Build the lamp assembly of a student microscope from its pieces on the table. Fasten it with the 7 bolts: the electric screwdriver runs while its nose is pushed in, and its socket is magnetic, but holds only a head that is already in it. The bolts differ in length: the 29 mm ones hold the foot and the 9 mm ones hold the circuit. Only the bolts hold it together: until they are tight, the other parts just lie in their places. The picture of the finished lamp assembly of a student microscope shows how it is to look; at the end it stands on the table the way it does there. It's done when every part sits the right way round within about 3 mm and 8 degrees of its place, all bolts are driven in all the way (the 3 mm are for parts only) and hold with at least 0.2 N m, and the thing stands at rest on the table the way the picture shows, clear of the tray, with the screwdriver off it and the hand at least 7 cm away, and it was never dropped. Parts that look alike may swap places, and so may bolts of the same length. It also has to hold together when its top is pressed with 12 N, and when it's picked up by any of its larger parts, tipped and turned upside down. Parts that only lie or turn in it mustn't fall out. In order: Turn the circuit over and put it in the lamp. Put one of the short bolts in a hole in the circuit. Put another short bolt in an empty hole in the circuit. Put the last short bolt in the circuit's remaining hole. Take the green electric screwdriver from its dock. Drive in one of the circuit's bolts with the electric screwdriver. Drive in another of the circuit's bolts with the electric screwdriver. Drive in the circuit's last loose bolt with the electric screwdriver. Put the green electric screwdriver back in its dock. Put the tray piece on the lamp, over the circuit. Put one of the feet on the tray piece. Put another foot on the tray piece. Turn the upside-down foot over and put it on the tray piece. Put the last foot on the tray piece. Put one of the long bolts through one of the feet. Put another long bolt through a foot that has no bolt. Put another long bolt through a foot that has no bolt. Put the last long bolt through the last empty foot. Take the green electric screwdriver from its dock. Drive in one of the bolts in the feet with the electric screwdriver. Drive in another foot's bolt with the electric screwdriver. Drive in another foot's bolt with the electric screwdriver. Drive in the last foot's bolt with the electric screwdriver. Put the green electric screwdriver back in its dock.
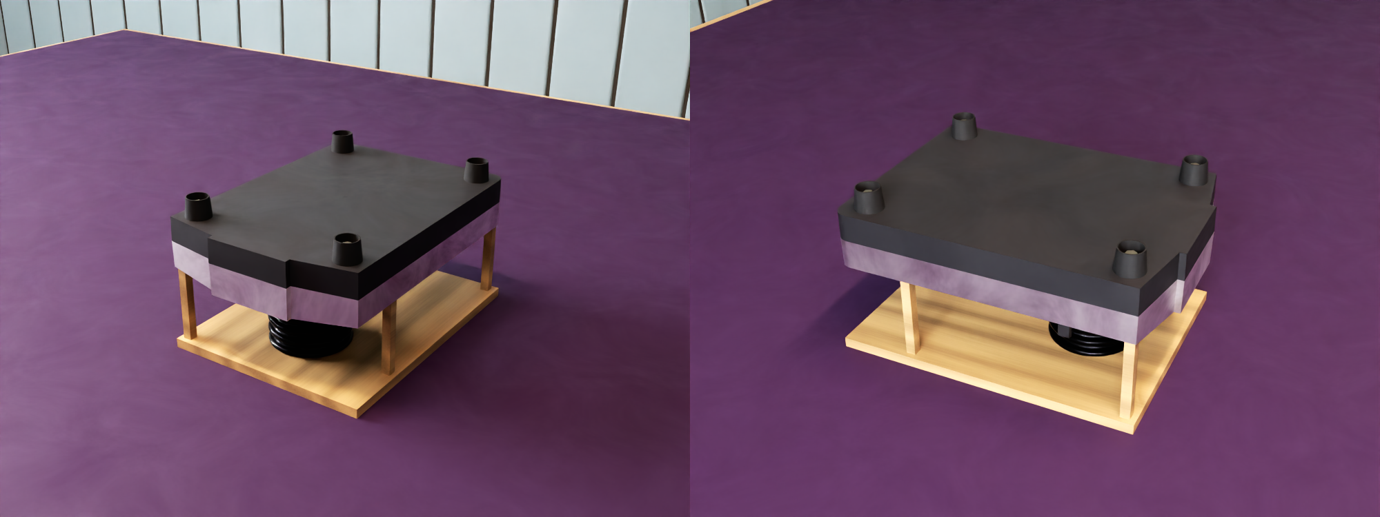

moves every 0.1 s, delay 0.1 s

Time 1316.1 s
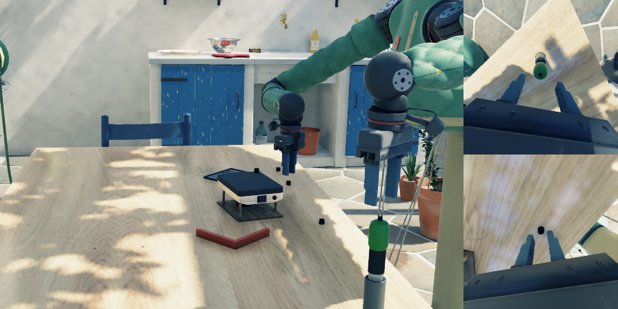C514 R547641762500600499563500578026e544593888 L567589530500600500432500427059e684511577

R501514501
R501511502
R501508502
R501504501
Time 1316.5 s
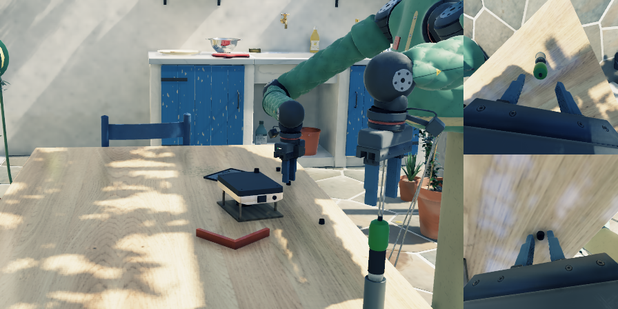C514 R547647762500600499563500578026e546594888 L567589530500600500432500427059e684511577

R501501501
hold
R500499501
hold
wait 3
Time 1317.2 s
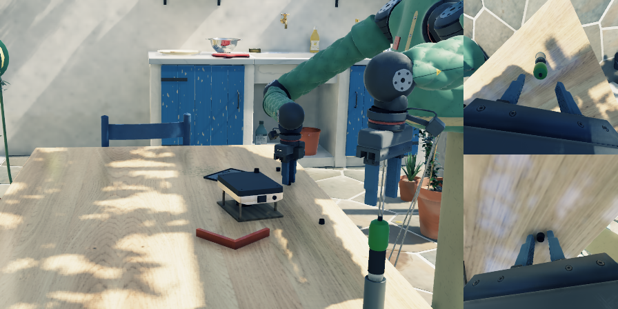C514 R547648762500600499563500578026e546595888 L567589530500600500432500427059e684511577

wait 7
R501499501500500500497
hold
hold
R501499501500500501497
hold
R500499501500500500497
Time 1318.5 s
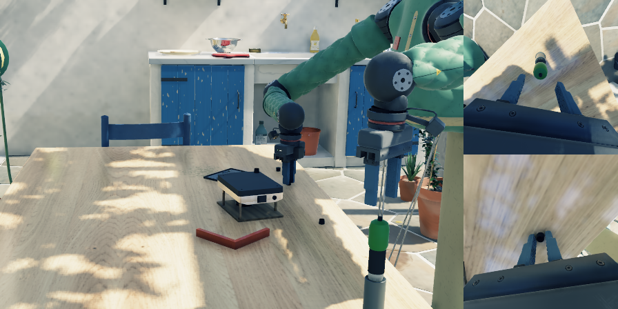C514 R547648762500600500563501578020e546595888 L567589530500600500432500427059e684511577

hold
R501498501500500500497
hold
R501499500500500500497
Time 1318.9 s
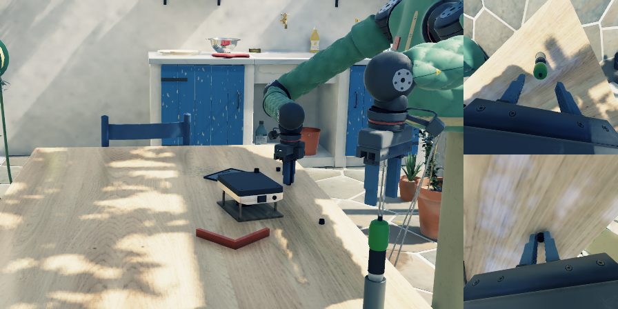C514 R547648762500600500563500578015e546595888 L567589530500600500432500427059e684511577

hold
hold
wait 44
R500498501
R500496501
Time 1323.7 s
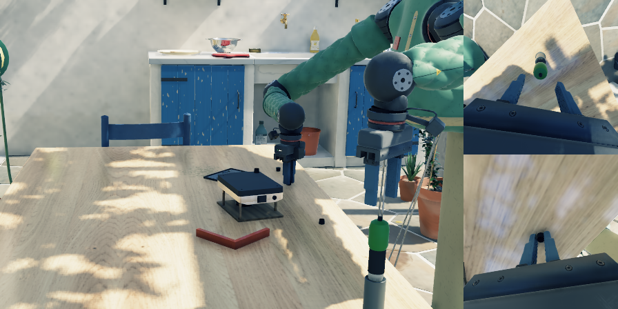C514 R547648762500600500563500578014e546595888 L567589530500600500432500427059e684511577

R501492501
R501489501
R499485500
R497481497
